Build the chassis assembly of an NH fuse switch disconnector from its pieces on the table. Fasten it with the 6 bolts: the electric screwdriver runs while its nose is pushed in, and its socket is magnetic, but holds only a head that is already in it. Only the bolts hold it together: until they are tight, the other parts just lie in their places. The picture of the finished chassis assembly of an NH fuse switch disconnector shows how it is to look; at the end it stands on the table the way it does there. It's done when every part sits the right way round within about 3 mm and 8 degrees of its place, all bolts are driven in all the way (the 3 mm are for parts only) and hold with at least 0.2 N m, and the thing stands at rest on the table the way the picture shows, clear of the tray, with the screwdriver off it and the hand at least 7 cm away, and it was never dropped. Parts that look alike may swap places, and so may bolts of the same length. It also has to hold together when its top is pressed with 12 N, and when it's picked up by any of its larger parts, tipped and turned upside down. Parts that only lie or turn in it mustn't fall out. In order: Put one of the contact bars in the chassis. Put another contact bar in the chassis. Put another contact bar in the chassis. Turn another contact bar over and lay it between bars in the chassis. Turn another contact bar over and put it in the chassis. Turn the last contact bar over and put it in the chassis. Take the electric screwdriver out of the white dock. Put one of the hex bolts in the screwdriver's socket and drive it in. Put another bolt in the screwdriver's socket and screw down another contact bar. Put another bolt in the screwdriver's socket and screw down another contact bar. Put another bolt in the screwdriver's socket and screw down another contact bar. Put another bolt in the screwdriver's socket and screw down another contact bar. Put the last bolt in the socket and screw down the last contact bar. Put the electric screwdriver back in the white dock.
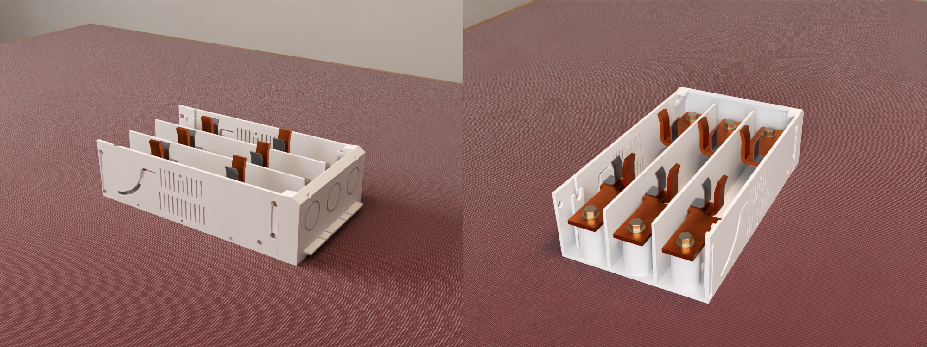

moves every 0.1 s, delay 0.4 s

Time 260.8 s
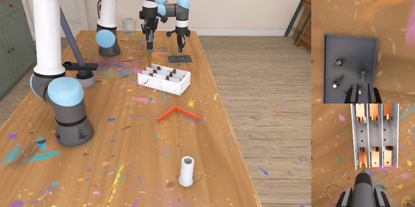C535 R489618568499600502449501414032 L536661633500600500484500599014

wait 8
R500501500
R500499500
R500498500
R500496500
R500495500
R500496500
hold
hold
hold
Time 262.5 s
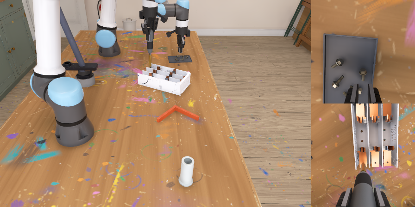C535 R489617568499600502449501414032 L536661633500600500484500599014

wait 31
R500500500
R500502500
R500503500
R500503500
R500502500
R500503500
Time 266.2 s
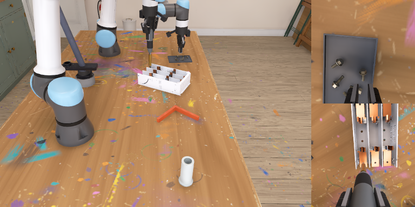C535 R489617568499600502449501414032 L536661633500600500484500599014

hold
hold
R499500500
R500501500
hold
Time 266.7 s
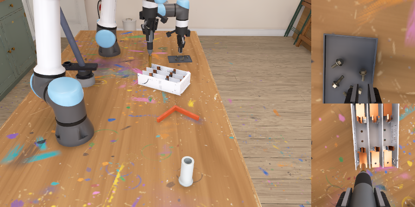C535 R489619568499600502449501414032 L536661633500600500484500599014

hold
hold
hold
hold
hold
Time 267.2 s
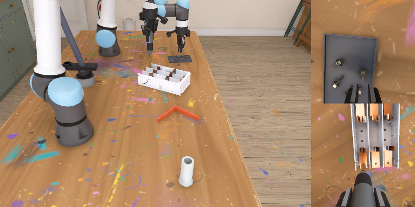C535 R489619568499600502449501414032 L536661633500600500484500599014

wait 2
R500501500
R500503500
R500505500
R500506500
R499507500
R499507500
hold
R500505500
